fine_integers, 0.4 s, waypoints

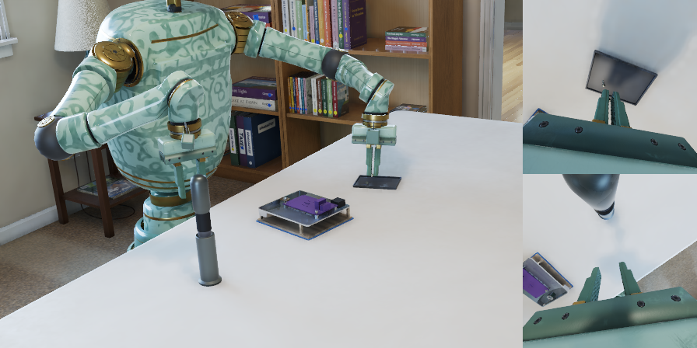R 460 -373 923, -1 0 -100, -50 -87 0, 33. L 574 179 801, 1 -16 -99, 91 40 -6, 6. Base. Camera 1507 -1424 1476, -59 73 -34, 79 61 -8
45968,-37330,92343,-30336,8118,98,3349,57448,17867,80097,16543,25537,-2009,606,0,0,0

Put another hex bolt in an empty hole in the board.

45987,-37348,92324,-30337,8116,98,3349,58912,12685,82097,8144,28556,-5920,340,-2,-5,1
